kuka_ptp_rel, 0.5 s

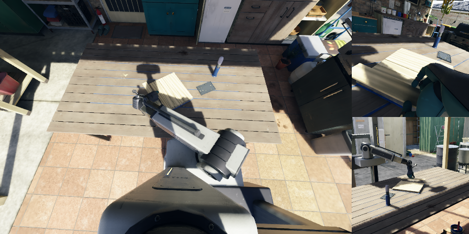R joints -54 68 88 -51 -70 136, 510 379 50, 38 18 -91, 56 -82 7, 13, tips 17 25 105, 18 72 105, 7 33 70, -8 28 65, -17 31 57. Torso joints 690. Base. Camera 9 174 884, 36 1 -93, 3 -100 0

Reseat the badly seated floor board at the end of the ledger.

PTP_REL {A1 0.74, A2 -2.12, A3 4.8, A4 -1.56, A5 1.68, A6 1.41}
GRIP(0.2)
